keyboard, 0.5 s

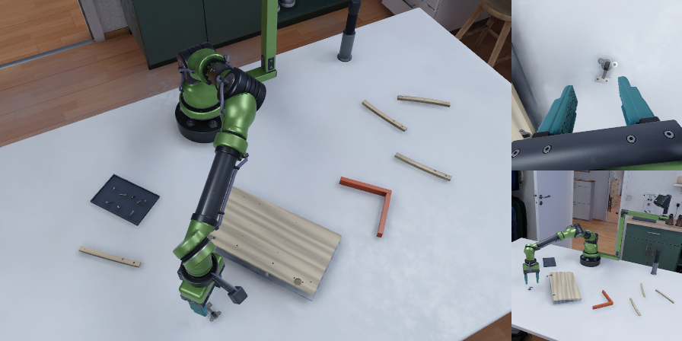R -105 917 339, 1 100 -1, -40 0 -92, 56. Camera 967, 0 81 59, 100 0 0

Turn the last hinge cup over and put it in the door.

> a1 f3 s1 x3
